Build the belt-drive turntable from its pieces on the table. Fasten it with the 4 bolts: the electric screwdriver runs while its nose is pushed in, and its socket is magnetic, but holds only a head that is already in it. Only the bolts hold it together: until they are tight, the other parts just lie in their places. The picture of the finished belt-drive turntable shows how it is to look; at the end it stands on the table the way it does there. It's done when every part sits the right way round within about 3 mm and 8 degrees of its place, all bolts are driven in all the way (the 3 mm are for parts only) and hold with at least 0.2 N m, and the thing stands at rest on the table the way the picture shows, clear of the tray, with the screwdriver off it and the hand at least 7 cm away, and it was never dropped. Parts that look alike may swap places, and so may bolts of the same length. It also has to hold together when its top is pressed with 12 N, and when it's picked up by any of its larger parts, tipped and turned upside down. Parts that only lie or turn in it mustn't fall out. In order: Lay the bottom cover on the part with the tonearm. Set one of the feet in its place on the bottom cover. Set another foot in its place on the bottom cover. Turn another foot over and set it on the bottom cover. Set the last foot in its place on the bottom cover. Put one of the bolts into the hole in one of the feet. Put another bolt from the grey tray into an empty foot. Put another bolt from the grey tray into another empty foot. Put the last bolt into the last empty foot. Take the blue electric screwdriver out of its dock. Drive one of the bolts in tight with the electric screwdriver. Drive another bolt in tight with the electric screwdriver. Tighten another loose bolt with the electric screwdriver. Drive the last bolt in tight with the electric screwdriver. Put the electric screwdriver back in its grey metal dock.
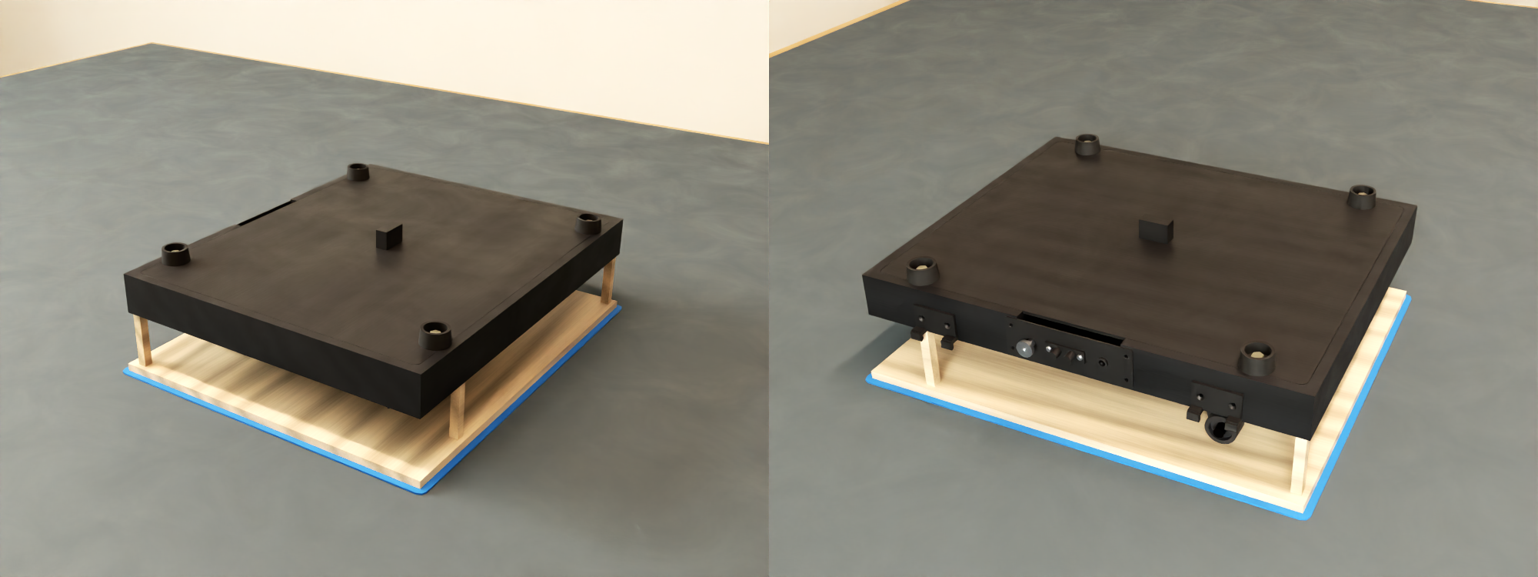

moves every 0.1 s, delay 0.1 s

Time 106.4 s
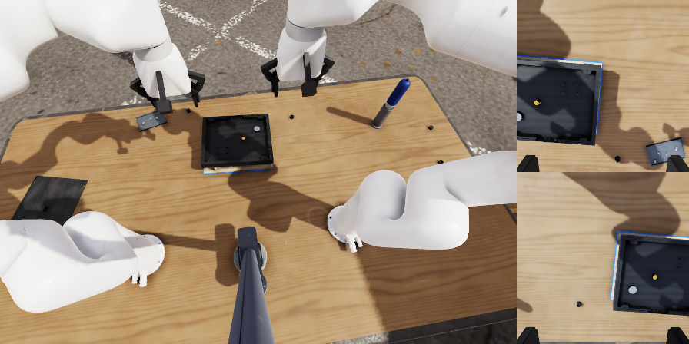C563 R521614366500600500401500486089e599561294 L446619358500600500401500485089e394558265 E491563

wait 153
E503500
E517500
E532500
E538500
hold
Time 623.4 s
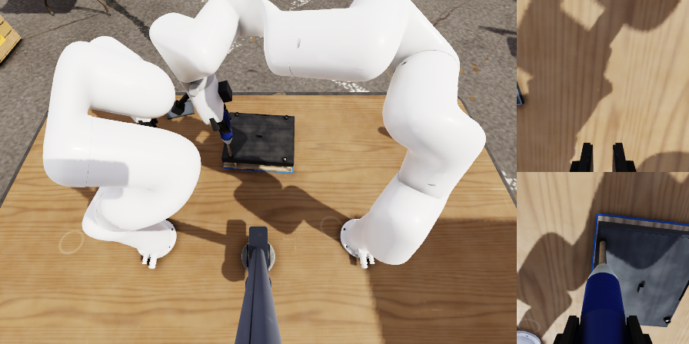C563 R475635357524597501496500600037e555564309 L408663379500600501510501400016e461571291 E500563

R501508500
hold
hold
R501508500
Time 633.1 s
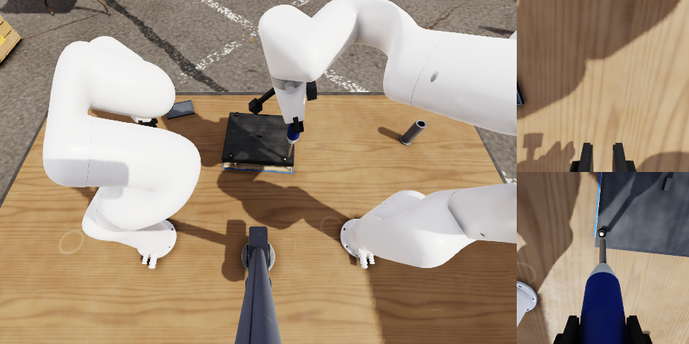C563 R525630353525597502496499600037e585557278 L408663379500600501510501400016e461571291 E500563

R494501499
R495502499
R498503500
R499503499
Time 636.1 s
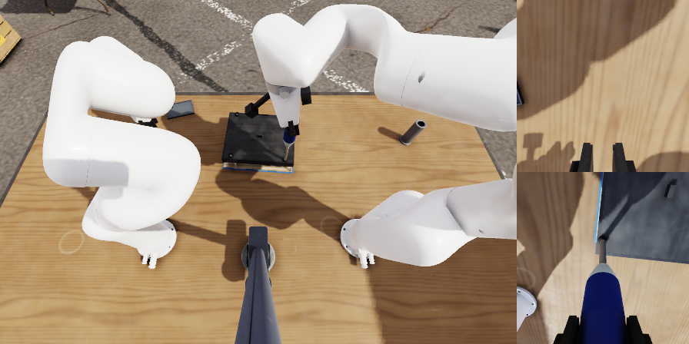C563 R523633353525597501496500600037e584557280 L408663379500600501510501400016e461571291 E500563

hold
R500505500
hold
R500505499
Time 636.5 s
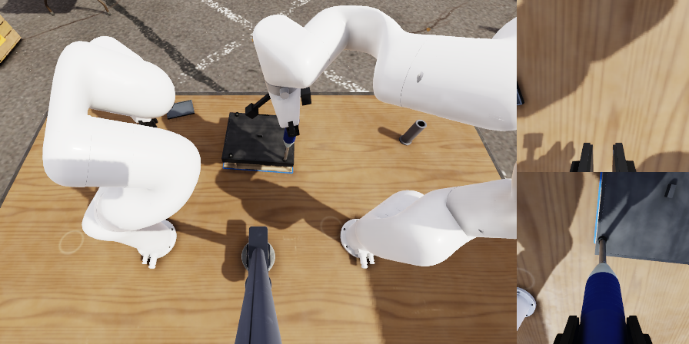C563 R523634353525597501496500600037e584557280 L408663379500600501510501400016e461571291 E500563

R500505499
R500506499
hold
R501505499
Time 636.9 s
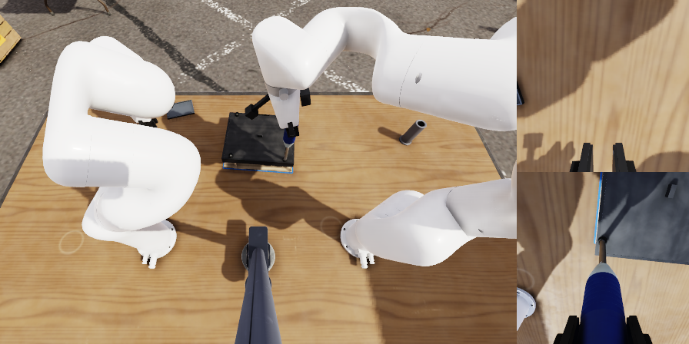C563 R523635353525597501496500600037e583557280 L408663379500600501510501400016e461571291 E500563

R501506499
R501506500
R501506500
hold
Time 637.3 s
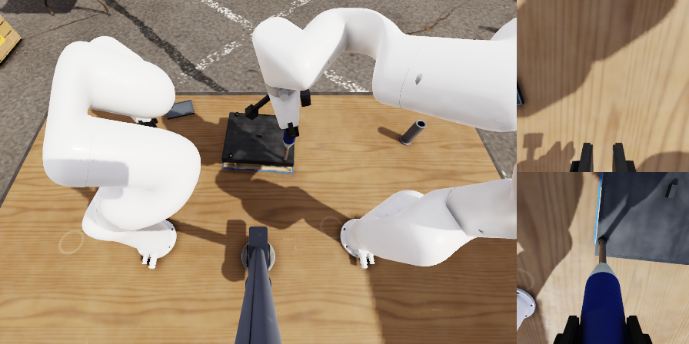C563 R523635353525597501496500600037e584557280 L408663379500600501510501400016e461571291 E500563

hold
R500506500
hold
hold
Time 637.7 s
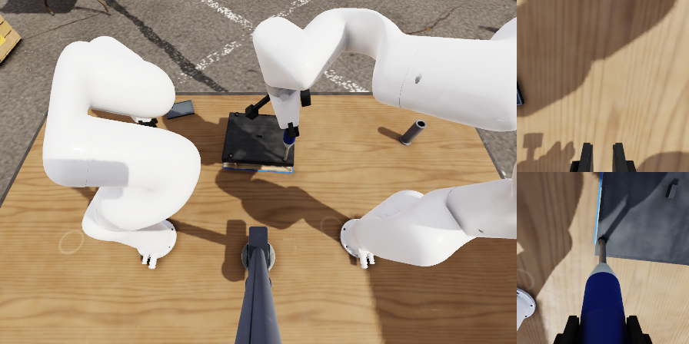C563 R523635353525597501496500600037e584557280 L408663379500600501510501400016e461571291 E500563

R501506499
hold
hold
hold
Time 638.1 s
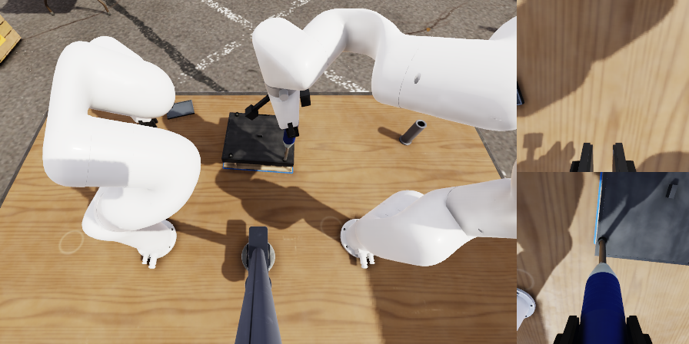C563 R523635353525597501496500600037e583557280 L408663379500600501510501400016e461571291 E500563

R501506500
hold
hold
R501506499
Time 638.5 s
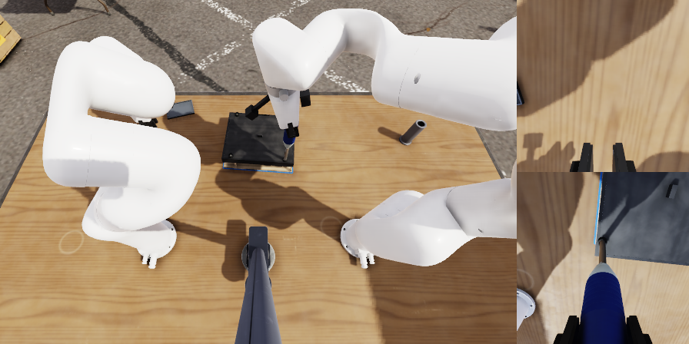C563 R523635353525597501496500600037e583557280 L408663379500600501510501400016e461571291 E500563

hold
R500506499
hold
R501506500
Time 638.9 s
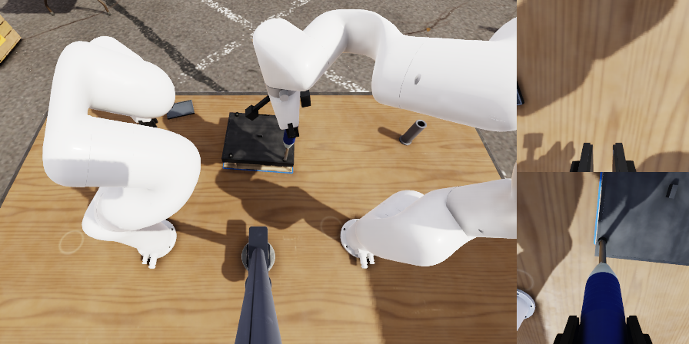C563 R523635353525597501496500600037e584557280 L408663379500600501510501400016e461571291 E500563

R501506500
hold
hold
hold
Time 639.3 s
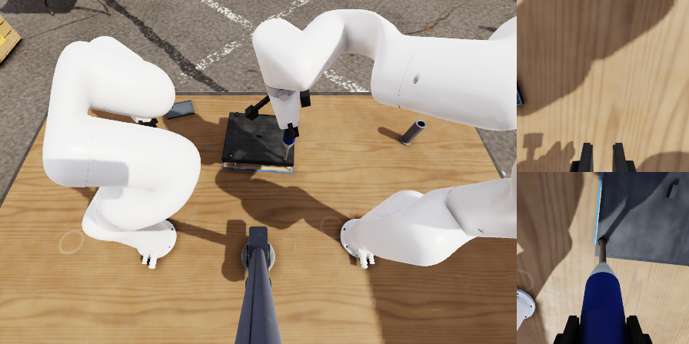C563 R523636353525597501496500600037e583557280 L408663379500600501510501400016e461571291 E500563

hold
R501506499
hold
Re497500497
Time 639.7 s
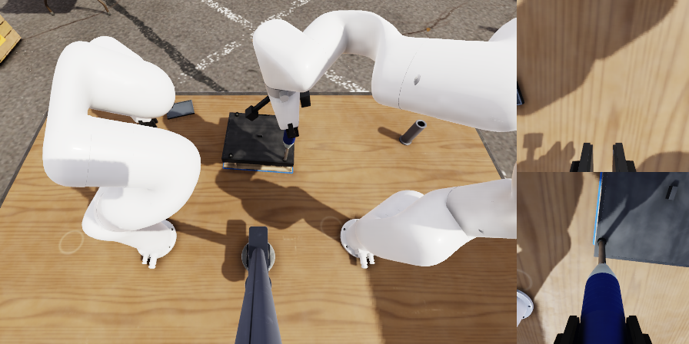C563 R523636353525597502495499600036e584557280 L408663379500600501510501400016e461571291 E500563

hold
hold
R501506499
hold
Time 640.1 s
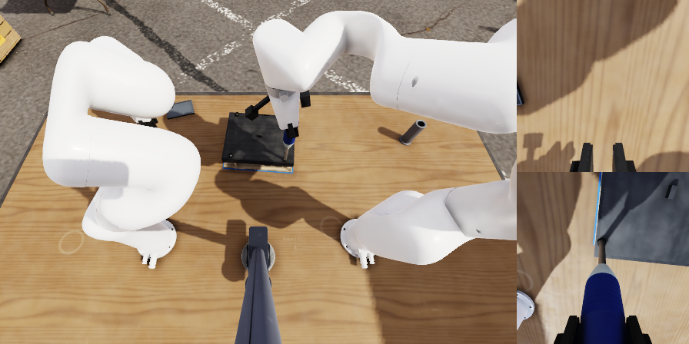C563 R523636353525597502496499600036e583557279 L408663379500600501510501400016e461571291 E500563

R501507499
hold
hold
R501506499
hold
hold
hold
R501507499
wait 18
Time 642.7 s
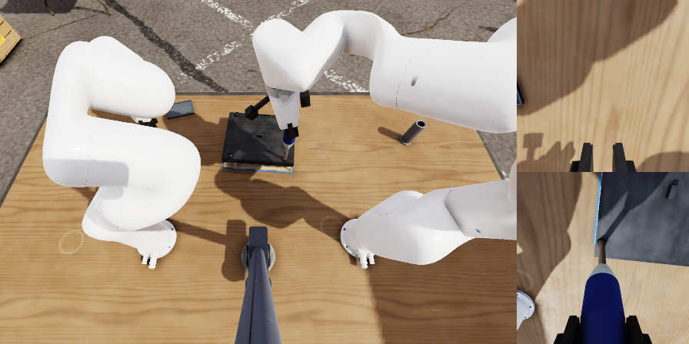C563 R523636353525597501496500600036e583557279 L408663379500600501510501400016e461571291 E500563

hold
hold
hold
hold
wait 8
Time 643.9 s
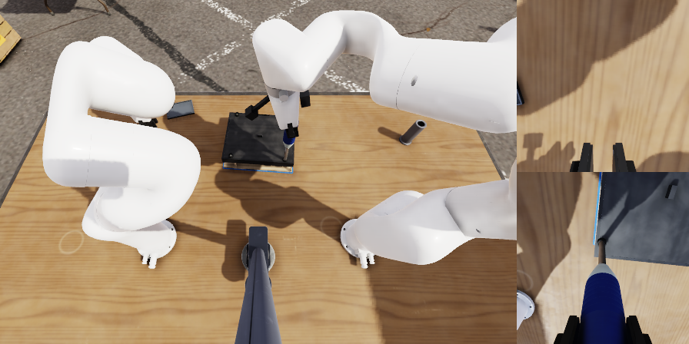C563 R523636353525597501496500600036e583557279 L408663379500600501510501400016e461571291 E500563

hold
hold
hold
hold
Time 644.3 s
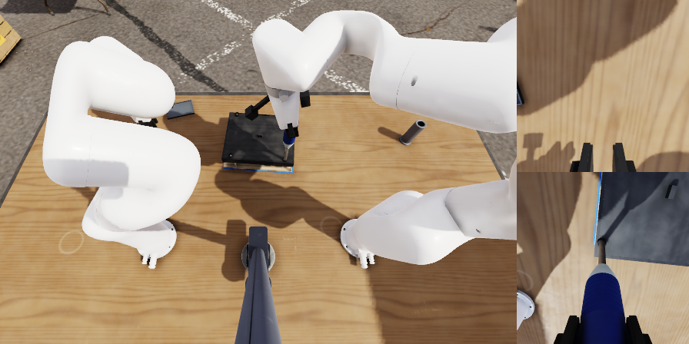C563 R523636353525597501496500600036e583557279 L408663379500600501510501400016e461571291 E500563

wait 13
R501505499
R501503499
R501496499
R502488499
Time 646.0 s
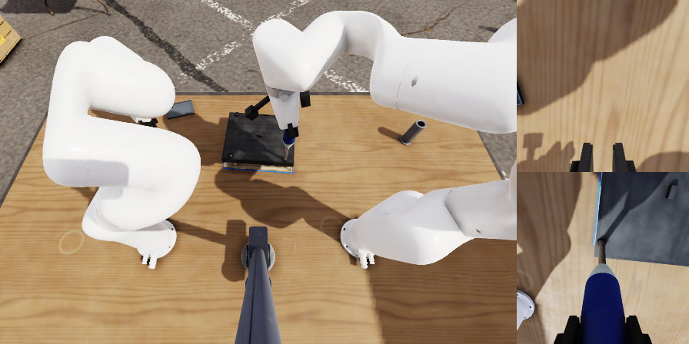C563 R523636353525597502496499600036e583557279 L408663379500600501510501400016e461571291 E500563

R508482501500501500500
R516476504500502500500
R527481507499504500500
R536487510500505500500
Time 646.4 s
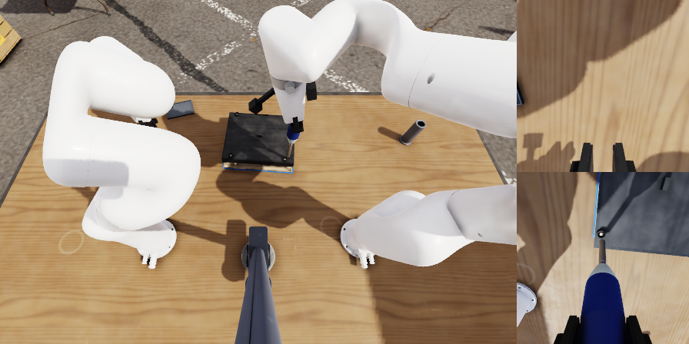C563 R526629354525597501497499600036e585558276 L408663379500600501510501400016e461571291 E500563

R544492512500506500500
R549494514500506499500
R551496515500506499500
R552497514500506500500
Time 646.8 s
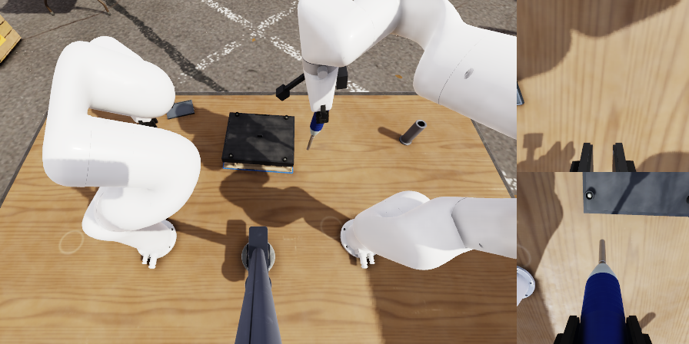C563 R547625360525597499507500600036e588559270 L408663379500600501510501400016e461571291 E500563

R552496514500507500500
R552496513500507500500
R552496512500506499500
R553495512501506499500
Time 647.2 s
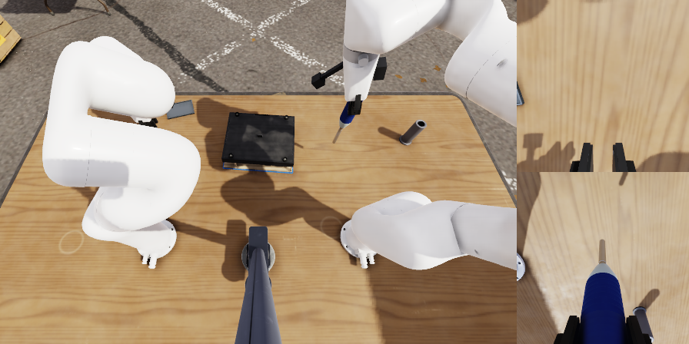C563 R567624365524597496515500599036e589560267 L408663379500600501510501400016e461571291 E500563

R552494513500507499500
R552494514500507500500
R551496514500507500500
R550495514501506500500
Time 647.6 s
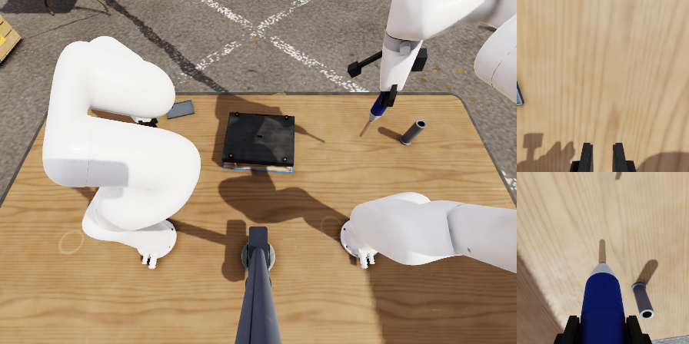C563 R590623370524597494525500597036e588560269 L408663379500600501510501400016e461571291 E500563

R550496514500506499500
R551495514500507499500
R549495513500507500500
R548494514501506500500
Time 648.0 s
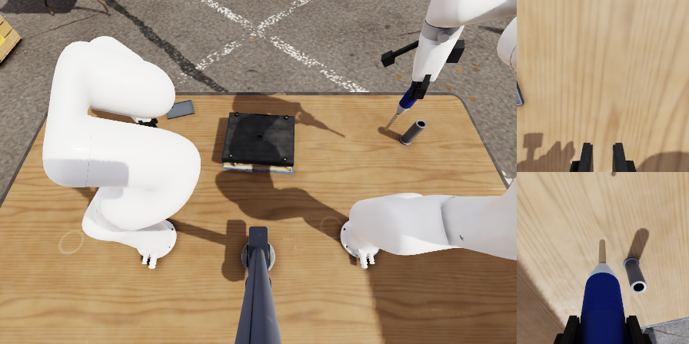C563 R612621376524597491535500594036e587558276 L408663379500600501510501400016e461571291 E500563

R549496514500506499500
R550497514500506499500
R545499512500505500500
R537501509501504500500
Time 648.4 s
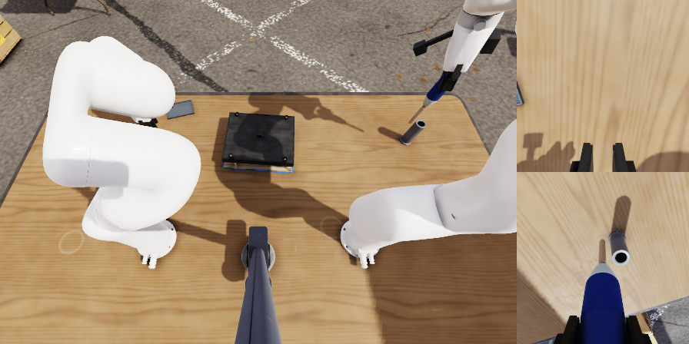C563 R634620382523597489543500590036e587557288 L408663379500600501510501400016e461571291 E500563

R525502507501503499500
R513503503500502499500
R504502502
hold
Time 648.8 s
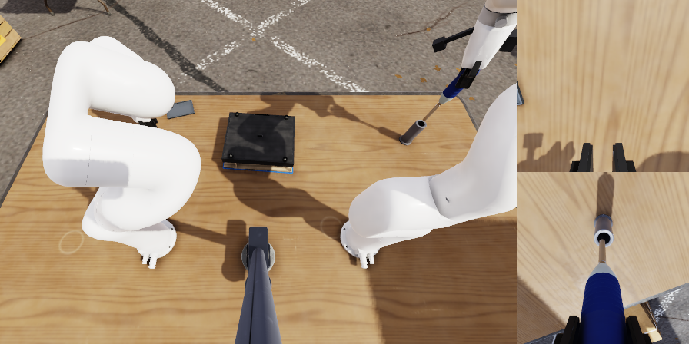C563 R645621385522597488548500588036e587557295 L408663379500600501510501400016e461571291 E500563

hold
hold
hold
hold
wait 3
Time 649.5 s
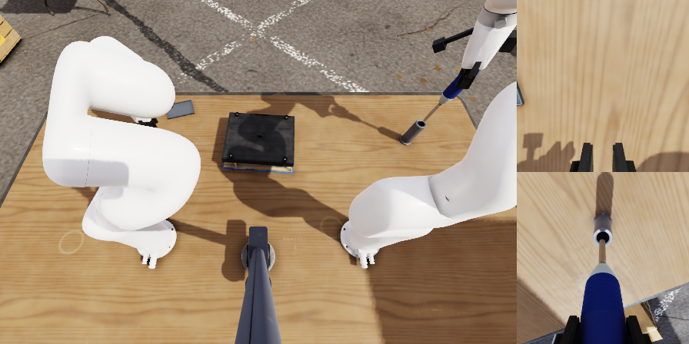C563 R646621385523597488548500588036e587557296 L408663379500600501510501400016e461571291 E500563

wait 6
R500500500
R500502500
R500506500
R501511500
R501517500
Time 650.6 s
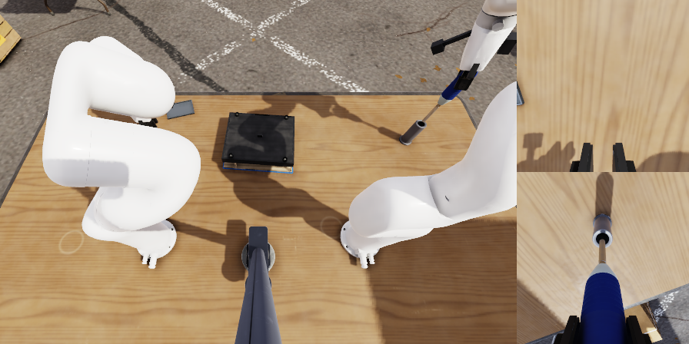C563 R646624385523597488548500588036e587557296 L408663379500600501510501400016e461571291 E500563

R501522500
R500526500
R500530500
R500531499
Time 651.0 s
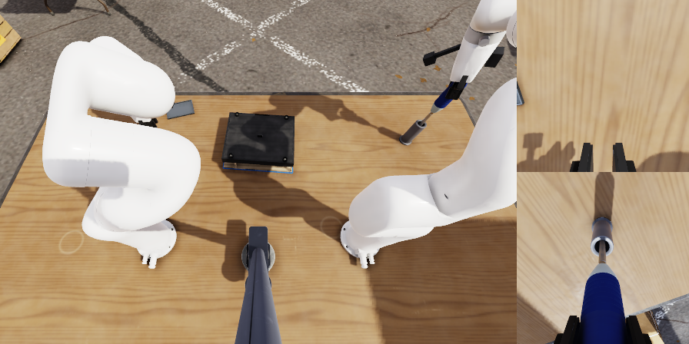C563 R646634385523597488548500588036e587557297 L408663379500600501510501400016e461571291 E500563

R499527500
R500523500
R499517500
R500511500
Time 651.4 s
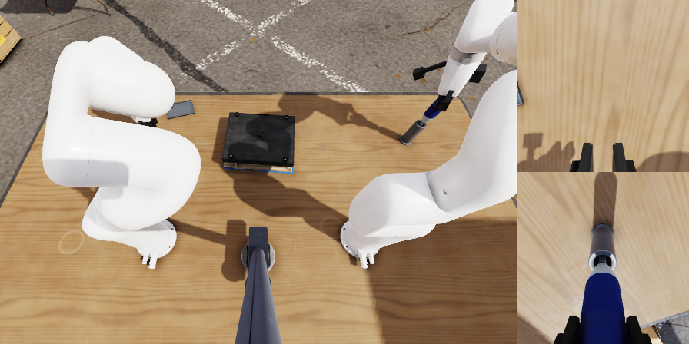C563 R646646385523597488548500588036e587558300 L408663379500600501510501400016e461571291 E500563

R500506500
R500502500
hold
hold
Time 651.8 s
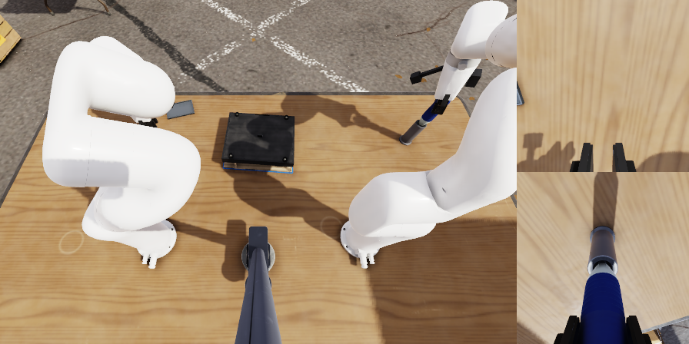C563 R646649385523597488548500588036e588558301 L408663379500600501510501400016e461571291 E500563

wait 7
R500500500
R500502500
R500503500
R500503500
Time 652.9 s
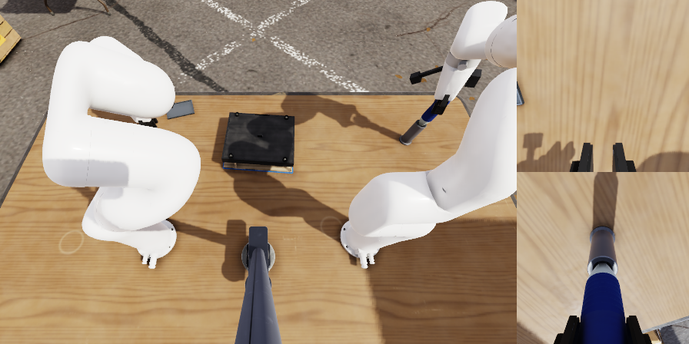C563 R646649385523597488548500588036e588558301 L408663379500600501510501400016e461571291 E500563

R500502500
R500502500
R500501500
R500501500
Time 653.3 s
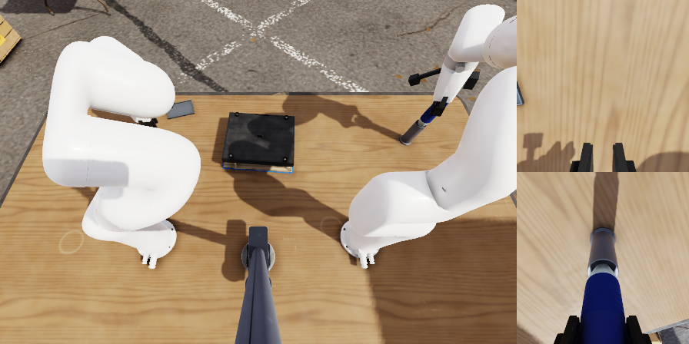C563 R646651385523597488548500588036e588558302 L408663379500600501510501400016e461571291 E500563

R500501500
R500502500
R500502500
R500499500
hold
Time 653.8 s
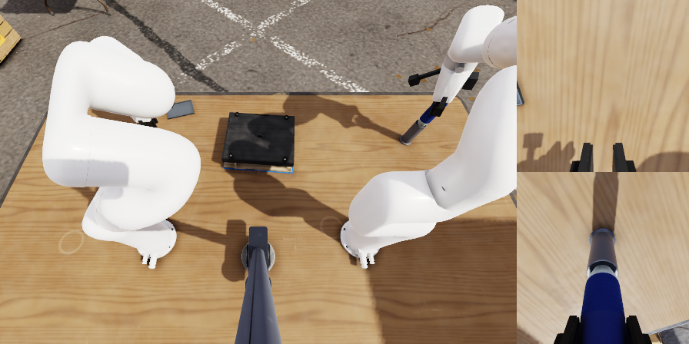C563 R646651385523597488548500588036e588558302 L408663379500600501510501400016e461571291 E500563

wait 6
R500500500500500500519
hold
hold
hold
hold
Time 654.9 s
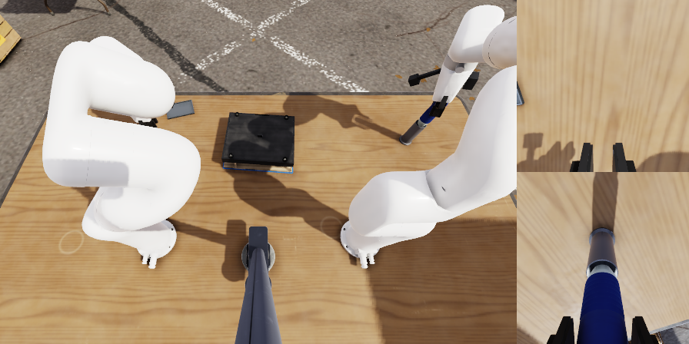C563 R646651385523597488548500588050e588558302 L408663379500600501510501400016e461571291 E500563

hold
R500499500
R500496500
R500489500
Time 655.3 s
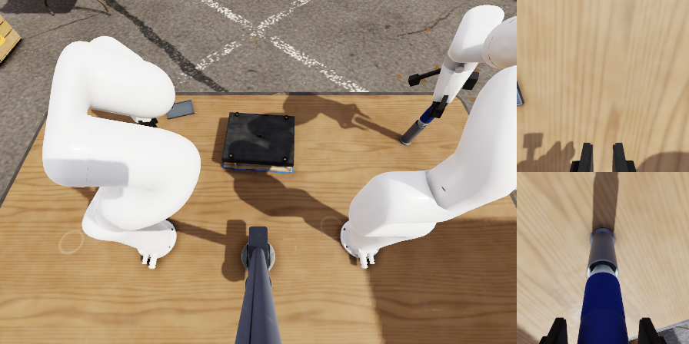C563 R646651385523597488548500588055e588558302 L408663379500600501510501400016e461571291 E500563

R500483500
R500477500
R499475500
R500474501
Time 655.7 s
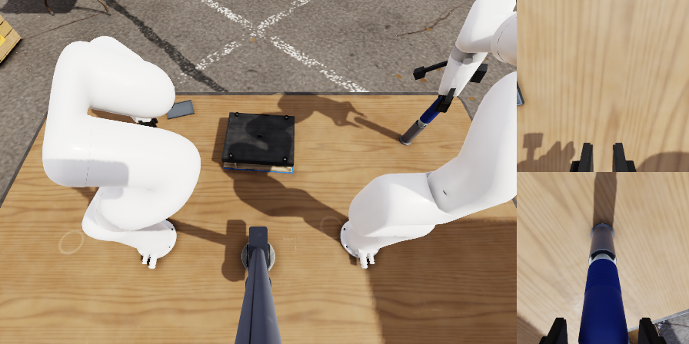C563 R646643385523597488548499588055e588557299 L408663379500600501510501400016e461571291 E500563

R500476501
R501480500
R500488499
R499494499
